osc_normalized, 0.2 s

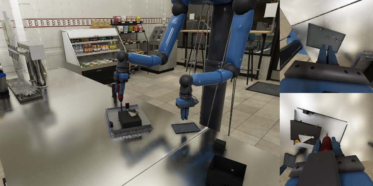R 602 -264 187, 19 0 -98, 0 -100 -1, 36. L 408 107 71, 0 1 -100, 89 -46 -1, 9. Base. Camera 1241 693 597, -61 -72 -35, -76 65 -3

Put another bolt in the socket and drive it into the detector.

[-0.007, 0.005, 0.082, 0.000, 0.000, 0.000, 0.99, -0.001, -0.003, -0.084, 0.000, 0.000, 0.000, 0.80, 0.000, 0.000, 0.000]
